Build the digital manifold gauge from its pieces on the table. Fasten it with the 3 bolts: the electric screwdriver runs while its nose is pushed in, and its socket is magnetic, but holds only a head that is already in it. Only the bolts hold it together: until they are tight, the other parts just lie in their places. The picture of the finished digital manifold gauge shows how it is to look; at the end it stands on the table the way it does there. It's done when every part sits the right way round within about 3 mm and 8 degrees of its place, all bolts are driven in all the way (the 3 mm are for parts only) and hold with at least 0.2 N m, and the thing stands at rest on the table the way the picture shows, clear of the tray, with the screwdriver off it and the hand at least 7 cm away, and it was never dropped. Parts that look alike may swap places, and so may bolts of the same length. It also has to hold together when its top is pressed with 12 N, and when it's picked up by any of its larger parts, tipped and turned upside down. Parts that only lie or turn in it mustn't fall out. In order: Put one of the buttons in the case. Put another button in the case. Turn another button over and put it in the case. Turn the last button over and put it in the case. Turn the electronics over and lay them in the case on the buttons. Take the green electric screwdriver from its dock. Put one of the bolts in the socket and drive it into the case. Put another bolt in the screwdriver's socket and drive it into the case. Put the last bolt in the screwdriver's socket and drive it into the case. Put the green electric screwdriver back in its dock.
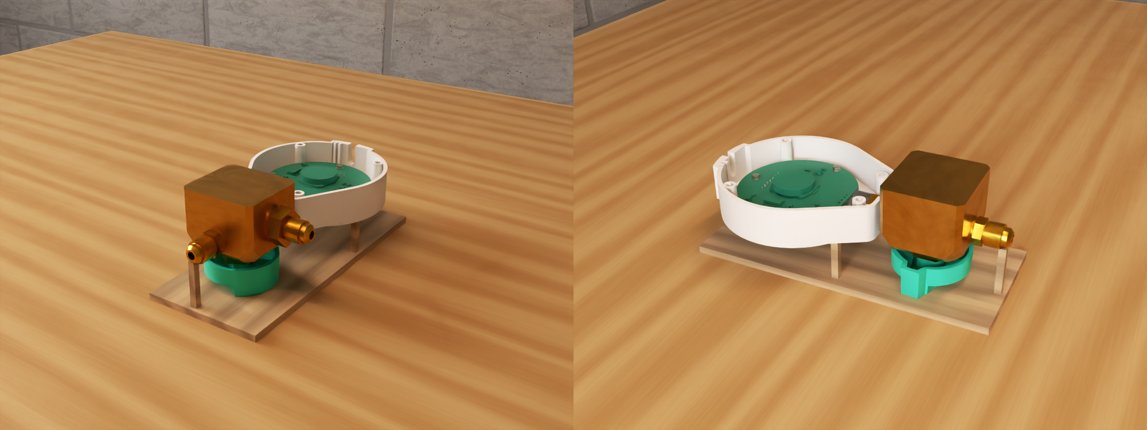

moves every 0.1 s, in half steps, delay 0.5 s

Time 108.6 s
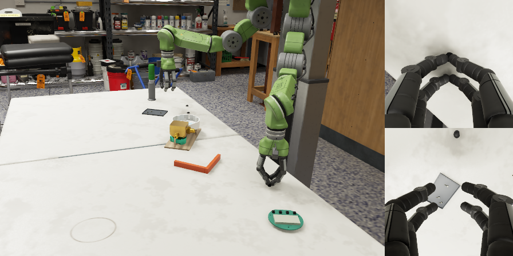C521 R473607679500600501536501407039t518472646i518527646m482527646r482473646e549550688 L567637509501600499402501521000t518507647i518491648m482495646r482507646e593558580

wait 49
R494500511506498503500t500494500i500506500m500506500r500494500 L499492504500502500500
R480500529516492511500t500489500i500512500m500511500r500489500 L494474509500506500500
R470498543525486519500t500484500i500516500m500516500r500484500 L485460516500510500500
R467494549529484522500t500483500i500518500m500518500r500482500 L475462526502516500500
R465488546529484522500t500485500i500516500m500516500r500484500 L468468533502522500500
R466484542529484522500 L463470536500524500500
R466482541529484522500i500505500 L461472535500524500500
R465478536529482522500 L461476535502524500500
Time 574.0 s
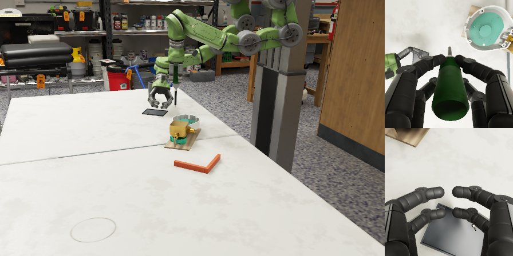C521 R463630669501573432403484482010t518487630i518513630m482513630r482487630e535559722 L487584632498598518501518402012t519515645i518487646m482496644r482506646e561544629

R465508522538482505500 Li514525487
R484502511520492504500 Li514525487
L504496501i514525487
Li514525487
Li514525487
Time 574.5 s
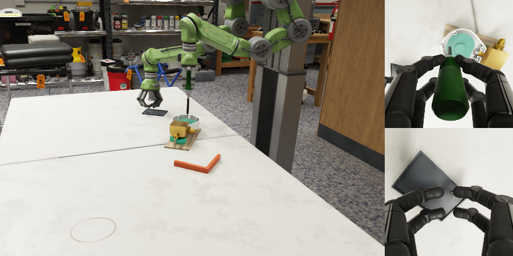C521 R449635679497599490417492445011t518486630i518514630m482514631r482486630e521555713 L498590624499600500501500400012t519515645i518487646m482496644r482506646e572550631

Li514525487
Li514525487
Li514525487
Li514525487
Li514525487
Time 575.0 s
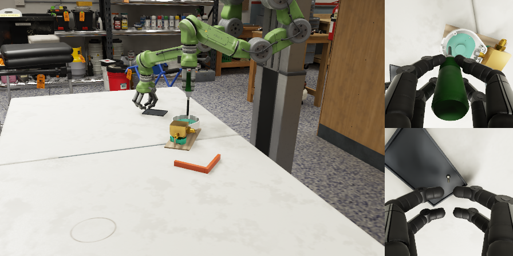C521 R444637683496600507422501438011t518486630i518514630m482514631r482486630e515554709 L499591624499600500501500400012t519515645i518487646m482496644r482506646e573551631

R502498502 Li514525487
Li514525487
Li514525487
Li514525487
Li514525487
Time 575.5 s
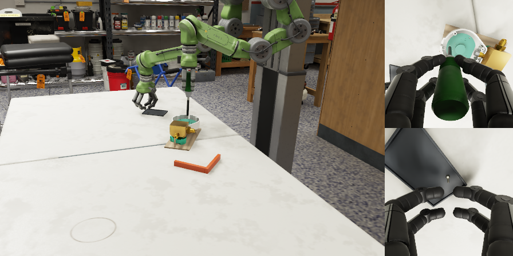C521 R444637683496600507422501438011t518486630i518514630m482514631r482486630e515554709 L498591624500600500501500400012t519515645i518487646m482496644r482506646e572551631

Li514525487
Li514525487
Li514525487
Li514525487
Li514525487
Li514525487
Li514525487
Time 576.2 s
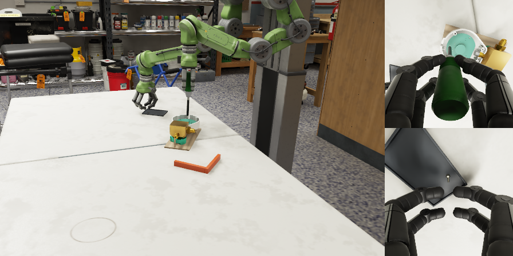C521 R444637683496600507422501438011t518486630i518514630m482514631r482486630e515554709 L498591624500600500501500400012t519515645i518487646m482496644r482506646e572551631

Li514525487
Li514525487
Li514525487
Li514525487
Li514525487
Li514525487
Li514525487
Li514525487
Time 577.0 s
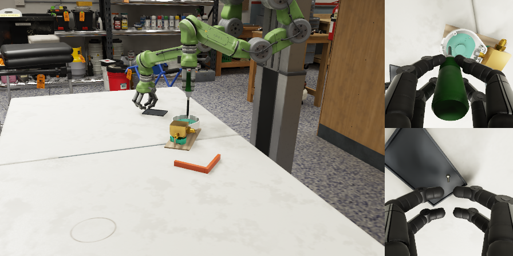C521 R444637683496600507422501438011t518486630i518514630m482514631r482486630e515554709 L498591624500600500501500400012t519515645i518487646m482496644r482506646e572551631

Li514525487
Li514525487
Li514525487
Li514525487
Li514525487
Li514525487
Li514525487
Li514525487
Li514525487
Li514525487
Li514525487
Li514525487
Li514525487
Li514525487
Li514525487
Li514525487
Li514525487
Li514525487
Li514525487
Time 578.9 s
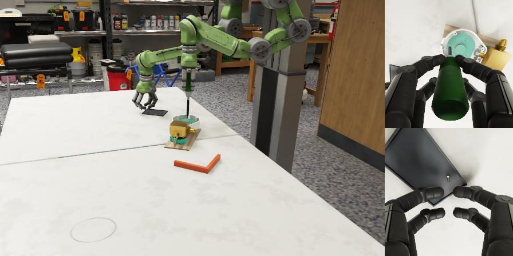C521 R444637683496600507422501438011t518486630i518514630m482514631r482486630e515554709 L498591624500600500501500400012t519515645i518487646m482496644r482506646e572551631

L504500501i514525487
L504504501i514525487
L504508501i514525487
L504508501i514525487
Li514525487
L504500501i514525487
Li514525487
Li514525487
Li514525487
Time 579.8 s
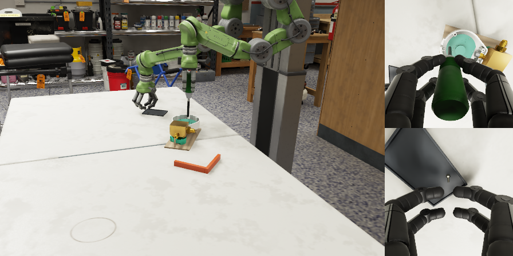C521 R444637683496600507422501438011t518486630i518514630m482514631r482486630e515554709 L499593624500600500501500400012t519515645i518487646m482496644r482506646e573552631

Li514525487
Li514525487
Li514525487
Li514525487
Li514525487
Li514525487
Li514525487
Li514525487
Li514525487
Li514525487
Li514525487
Li514525487
Li514525487
Li514525487
Li514525487
Li514525487
Li514525487
Li514525487
Li514525487
Li514525487
Li514525487
Li514525487
Li514525487
Li514525487
Li514525487
Li514525487
Li514525487
Li514525487
L502500502i514525487
L498504502i514525487
L498508502i514525487
Li514525487
L504500501i514525487
Li514525487
L504498501i514525487
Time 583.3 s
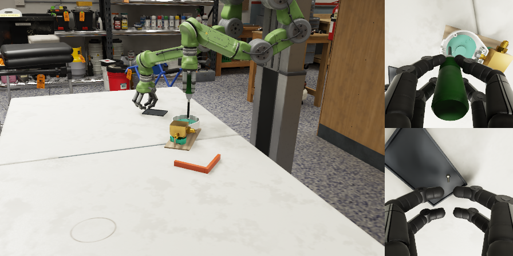C521 R444637683496600507422501438011t518486630i518514630m482514631r482486630e515554709 L499594624500600500501500400012t519515645i518487646m482496644r482506646e573552631

Li514525487
Li514525487
Li514525487
L502500500i514525487
L502504500i514525487
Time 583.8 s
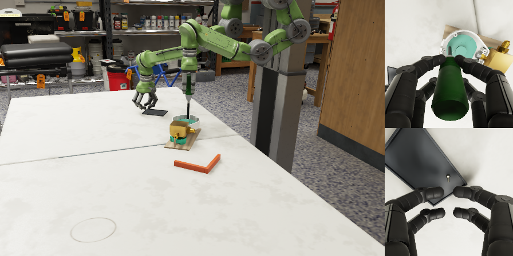C521 R444637683496600507422501438011t518486630i518514630m482514631r482486630e515554709 L499595624500600500501500400012t519515645i518487646m482496644r482506646e573553631

L502508500i514525487
L502512500i514525487
L502512500i514525487
L502512500i514525487
L504512501i514525487
L504512501i514525487
Li513525487
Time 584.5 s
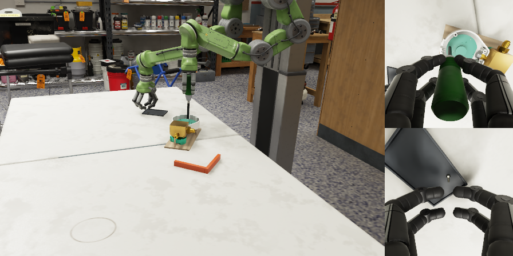C521 R444637683496600507422501438011t518486630i518514630m482514631r482486630e515554709 L499595624499600500501500400012t519515645i518487646m482496644r482506646e573553631

L504512501i513525487
Li513525487
L504512501i513525487
Li513525487
Li513525487
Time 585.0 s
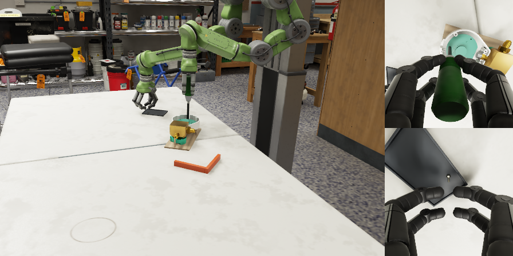C521 R444637683496600507422501438011t518486630i518514630m482514631r482486630e515554709 L498596624499600500501500400012t519515645i518487645m482496644r482506646e573554631

Li513525487
L504512501i513525487
Li513525487
Li513525487
Li513525487
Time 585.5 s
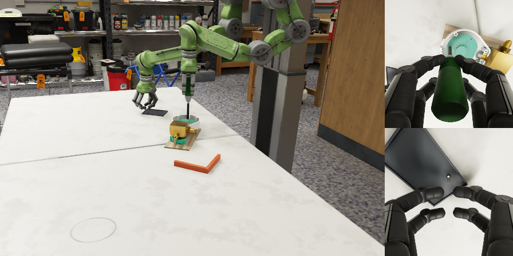C521 R444637683496600507422501438011t518486630i518514630m482514631r482486630e515554709 L498596624499600500501500400012t519515645i518487645m482496644r482506646e573554631

L506512501i513525487
Li513525487
L504512499i513525487
Li513525487
Li513525487
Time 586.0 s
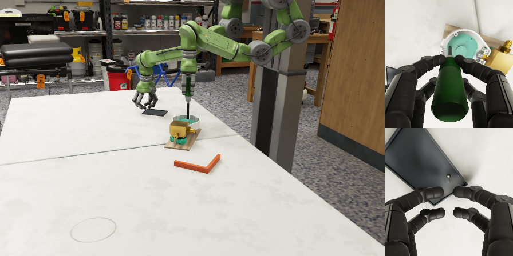C521 R444637683496600507422501438011t518486630i518514630m482514631r482486630e515554709 L498597624499600500501500400012t519515645i518487645m482496644r482506646e573554631

Li513525487
L506512501i513525487
Li513525487
Li513525487
Li513525487
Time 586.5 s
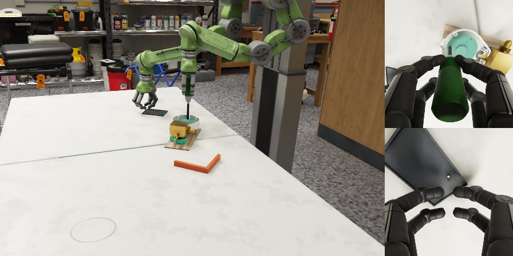C521 R444637683496600507422501438011t518486630i518514630m482514631r482486630e515554709 L498597624499600500501500400012t519515645i518487645m482496644r482506646e573554631

Li513525487
Li513525487
L504512499i513525487
Li513525487
Li513525487
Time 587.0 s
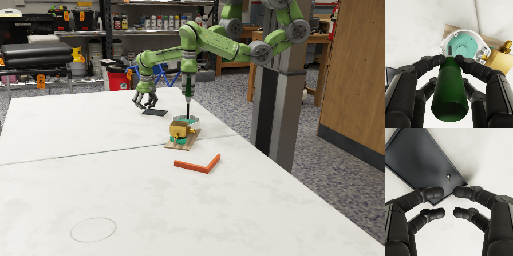C521 R444637683496600507422501438011t518486630i518514630m482514631r482486630e515554709 L498597624499600500501500400012t519515645i518487645m482496644r482506645e573554631

Li513525487
L504512501i513525487
Li513525487
Li513525487
L506512499i513525487
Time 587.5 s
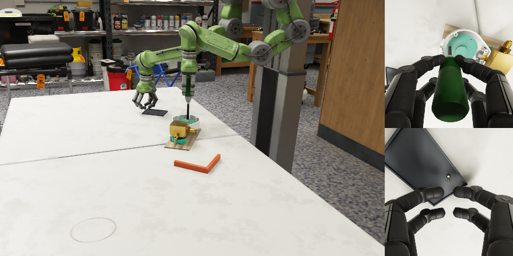C521 R444637683496600507422501438011t518486630i518514630m482514631r482486630e515554709 L498597624499600500501500400012t519515645i518487645m482496644r482506645e573554631

Li513525487
Li513525487
Li513525487
Li513525487
Lt497486493i513528486
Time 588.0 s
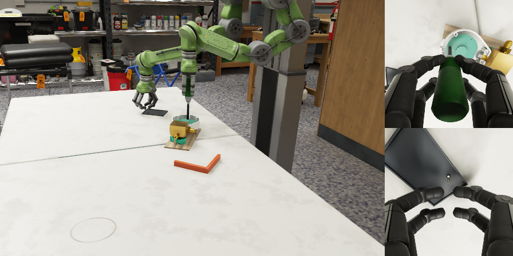C521 R444637683496600507422501438011t518486630i518514630m482514631r482486630e515554709 L498597624499600500501500400012t519515645i518487645m482496644r482506645e573554631

Lt499486493
L504512501
hold
L506512501
Lt498486494
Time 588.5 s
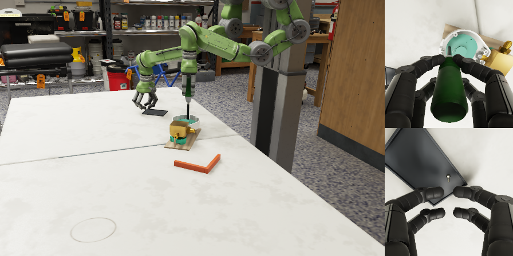C521 R444637683496600507422501438011t518486630i518514630m482514631r482486630e515554709 L498597624499600500501500400010t520513644i518487645m482496644r482506646e573554631

hold
hold
hold
hold
hold
hold
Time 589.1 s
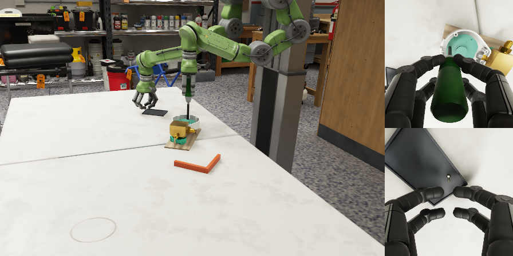C521 R444637683496600507422501438011t518486630i518514630m482514631r482486630e515554709 L498597624499600500501500400010t520513644i518487645m482496644r482507646e573555631

L506510501
L506500501
L506486501
L504474501
L502464502m500521487
L502458502
L504462501
L502474500
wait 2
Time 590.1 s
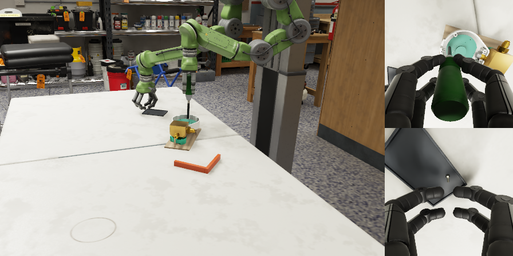C521 R443637683496600507422501438011t518486630i518514630m482514631r482486630e515554709 L499594624499600500501500400011t520513645i518487646m482496644r482507646e574553631

hold
hold
hold
hold
hold
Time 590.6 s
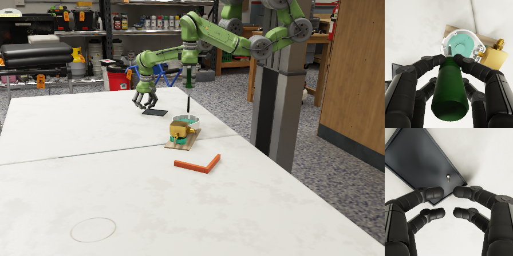C521 R444637683496600507422501438011t518486630i518514630m482514631r482486630e515554709 L499588624499600500501500400010t520513645i518487646m482496644r482507646e573548631

hold
hold
hold
hold
hold
Lt498485493
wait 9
Li501527486
Li501527486
Li501527486
Li501527486
Li501527486
Li501527486
Li501527486r501474485
Li501527486
Li501527486
Li501527486m501521488
Li501527486m501521488
Li501527486m501521488
Li501527486r501474485
Li501527486r501474485
Li501527486r501474485
Li501527486r501474485
Li501527486r501474485
Li501527486r501474485
Li501527486m501521488r501474485
Li501527486m501521488r501474485
Li501527486m501521488r501474485
Li501527486m501521488r501474485
Li501527486m501521488r501474485
Li501527486m501521488r501474485
Li501527486m501521488r501474485
